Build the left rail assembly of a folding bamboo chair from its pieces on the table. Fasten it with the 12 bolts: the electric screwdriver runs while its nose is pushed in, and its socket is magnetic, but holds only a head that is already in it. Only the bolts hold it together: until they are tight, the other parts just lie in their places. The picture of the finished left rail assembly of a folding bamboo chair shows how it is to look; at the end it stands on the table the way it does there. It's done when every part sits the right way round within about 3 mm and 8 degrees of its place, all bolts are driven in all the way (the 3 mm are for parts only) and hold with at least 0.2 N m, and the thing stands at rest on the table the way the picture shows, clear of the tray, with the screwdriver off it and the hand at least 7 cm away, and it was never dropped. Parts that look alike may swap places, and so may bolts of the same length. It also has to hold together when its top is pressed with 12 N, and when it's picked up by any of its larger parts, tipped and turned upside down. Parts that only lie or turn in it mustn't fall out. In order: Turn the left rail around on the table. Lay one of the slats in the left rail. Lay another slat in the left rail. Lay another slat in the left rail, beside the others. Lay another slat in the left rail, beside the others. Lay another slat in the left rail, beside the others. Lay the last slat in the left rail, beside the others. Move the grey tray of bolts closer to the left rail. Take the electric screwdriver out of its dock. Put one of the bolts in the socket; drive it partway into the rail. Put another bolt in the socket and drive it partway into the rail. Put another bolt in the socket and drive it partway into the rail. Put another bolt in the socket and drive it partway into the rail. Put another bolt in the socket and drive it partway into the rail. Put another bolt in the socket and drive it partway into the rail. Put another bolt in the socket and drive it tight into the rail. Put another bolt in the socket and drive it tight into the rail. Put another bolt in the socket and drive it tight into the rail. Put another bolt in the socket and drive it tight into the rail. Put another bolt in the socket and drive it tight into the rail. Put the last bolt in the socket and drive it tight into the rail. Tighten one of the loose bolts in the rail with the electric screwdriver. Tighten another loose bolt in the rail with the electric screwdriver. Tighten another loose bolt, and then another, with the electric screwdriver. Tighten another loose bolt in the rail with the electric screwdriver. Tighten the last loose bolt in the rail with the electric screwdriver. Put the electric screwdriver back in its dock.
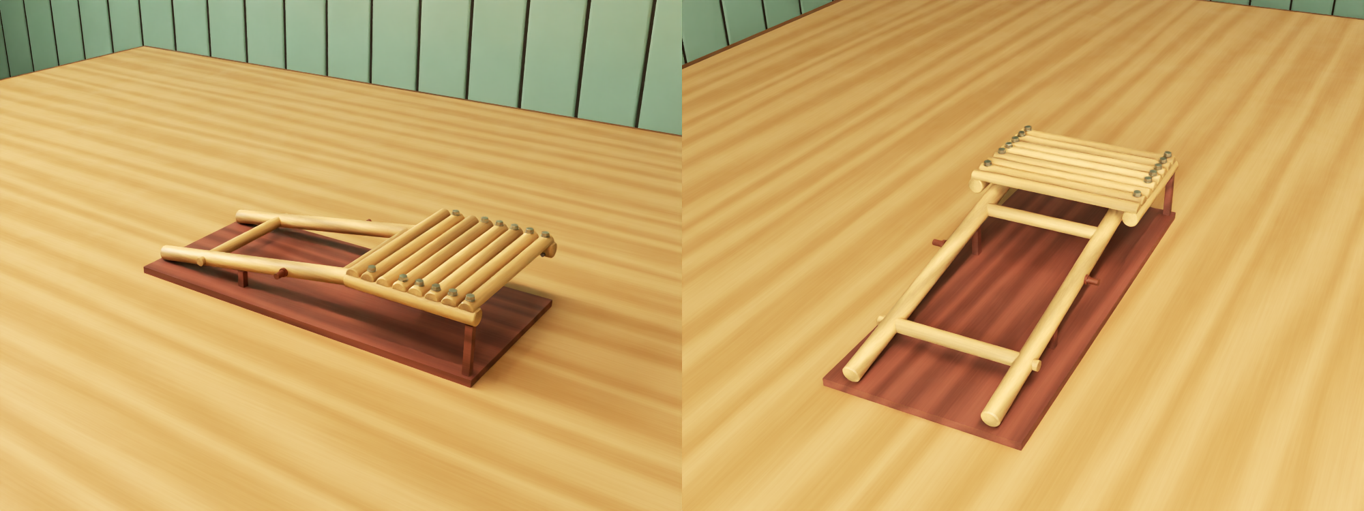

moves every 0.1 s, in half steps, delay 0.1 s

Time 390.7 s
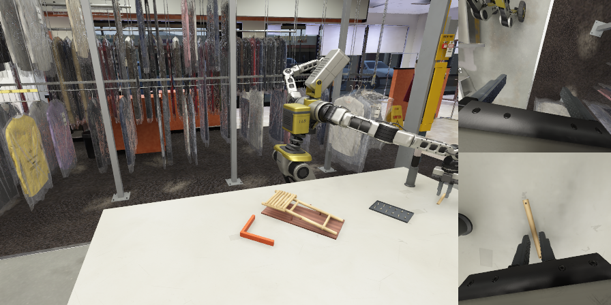C520 R750656510500600501565500424020e684583531 L682558775500600500474500597110e616527762

hold
R500502502
hold
hold
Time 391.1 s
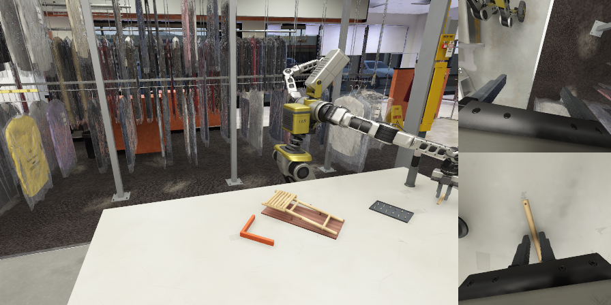C520 R750658510501600500565500424020e684583531 L682558775500600500474500597110e616527762

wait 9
R502502500
R502506500
R500508502
R500508500
R500508500
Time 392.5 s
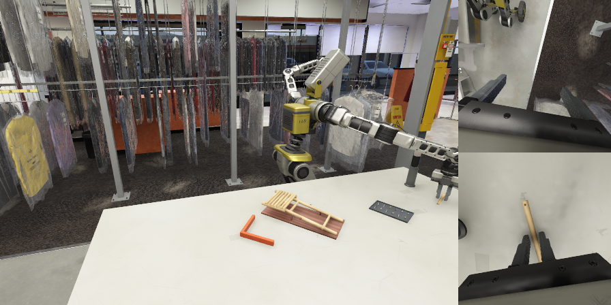C520 R751659511501600501565500424020e684584532 L682558775500600500474500597110e616527762

R500500500
hold
hold
hold
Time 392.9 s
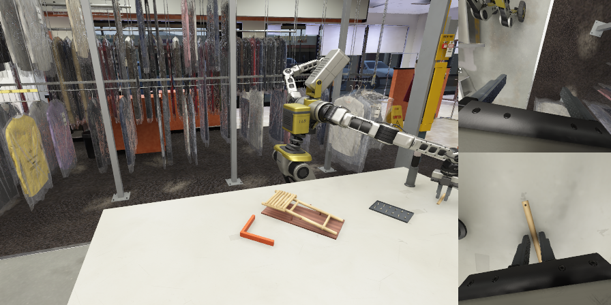C520 R751659511501600501565500424020e684584532 L682558775500600500474500597110e616527762

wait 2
R500500500500500500497
R498500500500498500509
R498500500500498500497
hold
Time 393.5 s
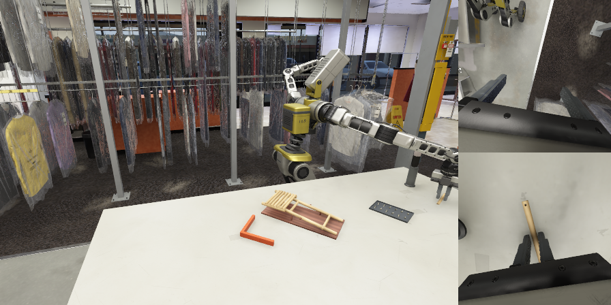C520 R750659511501600500565500424017e684584532 L682558775500600500474500597110e616527762

hold
R502500500500500500497
hold
R500500500500500500497
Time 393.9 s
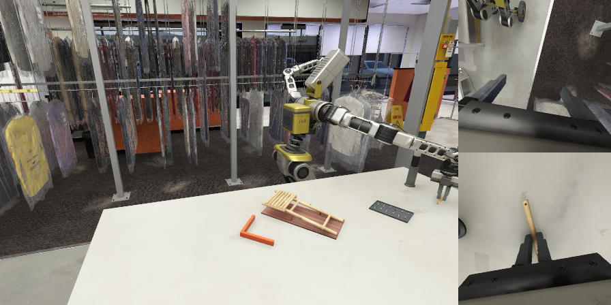C520 R750659511501600500566500425011e684584532 L682558775500600500474500597110e616527762

hold
hold
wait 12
R502496500
R502492500
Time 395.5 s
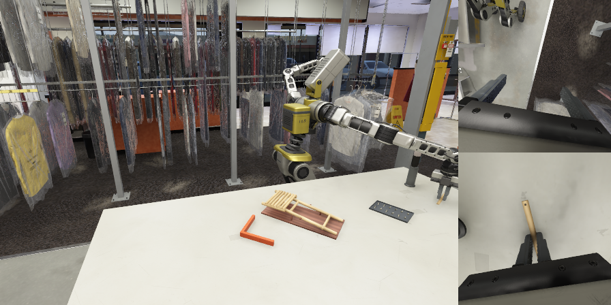C520 R750659511501600500566500425010e684584532 L682558775500600500474500597110e616527762

R500490500
R500492500
R500496500
hold
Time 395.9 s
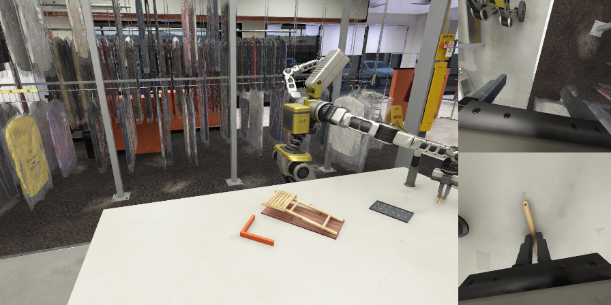C520 R750657511501600500566500425010e684583531 L682558775500600500474500597110e616527762

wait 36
R500498500
R500492500
R500480500
R500460500
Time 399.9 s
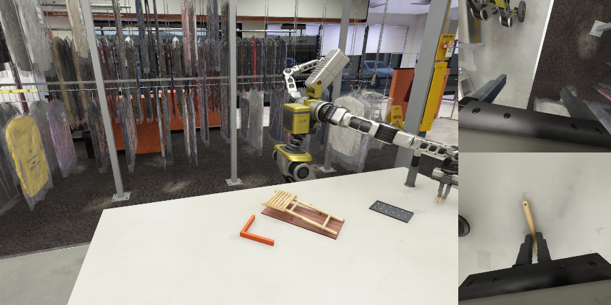C520 R750656511500600500566500425010e684583531 L682558775500600500474500597110e616527762

R502444498
R502430498498500498500
R506428498496498496500
R514440496494494492500
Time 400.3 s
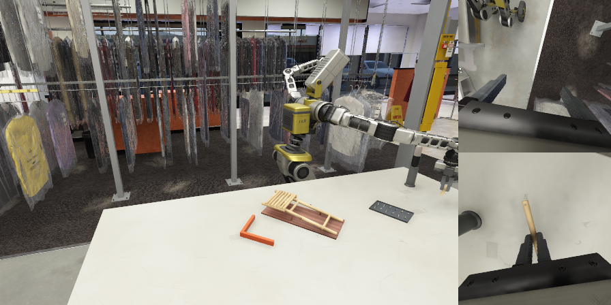C520 R751644510501600500566499425011e681580529 L682558775500600500474500597110e616527762

R524460496490490488500
R532480496486488484500
R538496496484486480500
R542504494482484480500
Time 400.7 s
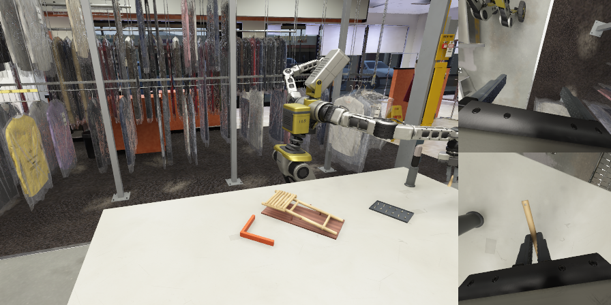C520 R756635510511599493570487430010e679577528 L682558775500600500474500597110e616527762

R542506494480484480500
R536506496482486480500
R528504496484488484500
R520502498488492490500
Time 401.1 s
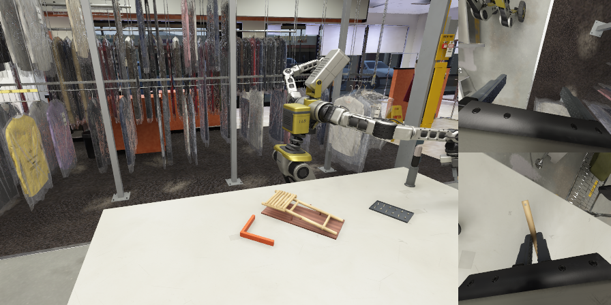C520 R765636508529594480574465443010e678578528 L682558775500600500474500597110e616527762

R514502500494496494500
R506502498496498496500
hold
hold
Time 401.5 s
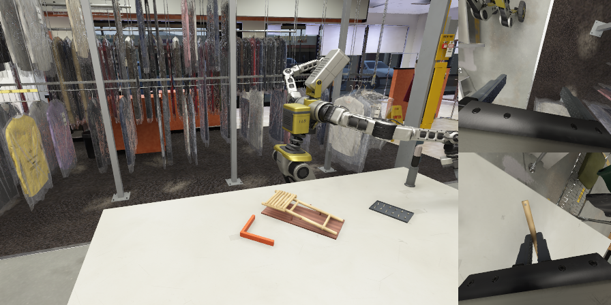C520 R768636508533591477574459447010e678578528 L682558775500600500474500597110e616527762

hold
hold
B498500500
B494500500
B489500500
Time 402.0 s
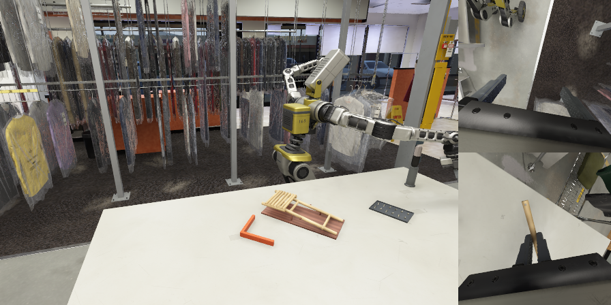C520 R767636508533591476574459447010e678578528 L682558775499600500474500597110e616527762

B484500500
B478500500
B473500500
B468500500
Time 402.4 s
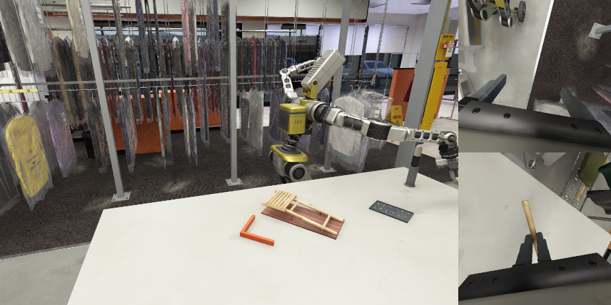C520 R759636506533591476574459447010e671578526 L674558773499600500474500597110e609527760

B464500500
B459500500
B455500500
B451500500
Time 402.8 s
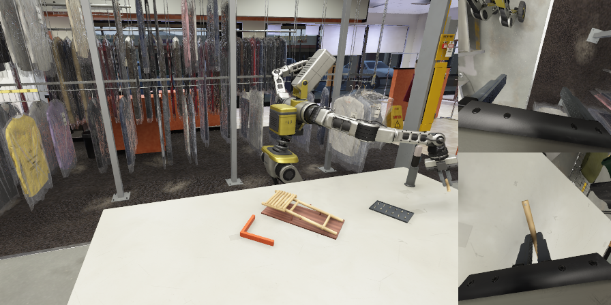C520 R740636501533591476574459447010e650578521 L655558768499600500474500597110e589527755

B448500500
B444500500
B441500500
B438500500
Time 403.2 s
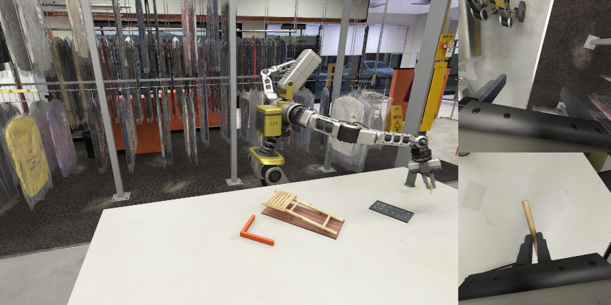C520 R720636496533591476574459447010e633578516 L634558763499600500474500597110e571527750

B435500500
B433500499
B431500499
B429500500
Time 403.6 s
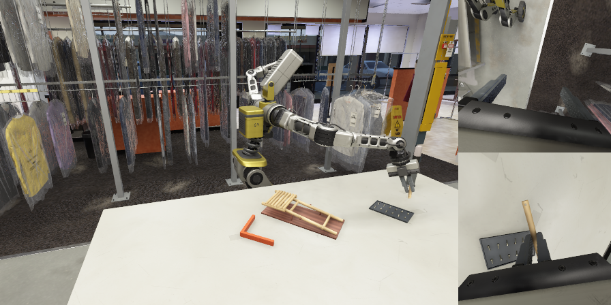C520 R687636487533591476574459447010e597578507 L602558755500600500475500597110e536527741

B428500500
B428500500
B428500500
B428500500
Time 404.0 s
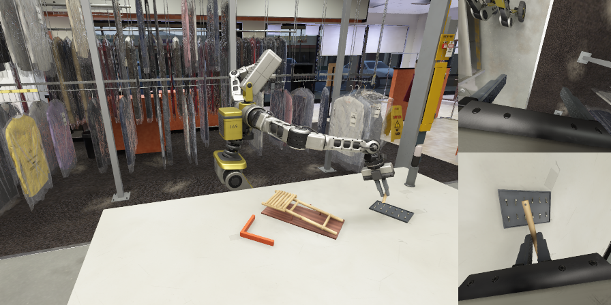C520 R656636479533591476574459447010e566578499 L571558747500600500475500597110e505527734

B428500500
B429500500
B430500500
B432500500
